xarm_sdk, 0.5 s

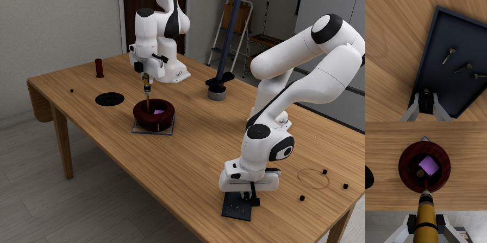R 467 9 246, 1 0 -100, 0 100 0, 30. L 477 601 16, -3 -4 -100, 79 -62 0, 2. Camera 1236 1090 859, -57 -63 -53, -75 66 3
right.set_servo_cartesian([467.1, 9.2, 245.5, 179.9, 0.6, -180.0])
right.set_gripper_position(313)
left.set_servo_cartesian([477.4, 601.2, 15.5, -179.9, 2.8, 52.0])
left.set_gripper_position(18)

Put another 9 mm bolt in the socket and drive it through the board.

right.set_servo_cartesian([413.8, 14.4, 242.2, 180.1, -0.9, -180.0])
right.set_gripper_position(0)
left.set_servo_cartesian([477.4, 601.2, 15.4, -179.9, 2.8, 52.0])
left.set_gripper_position(0)
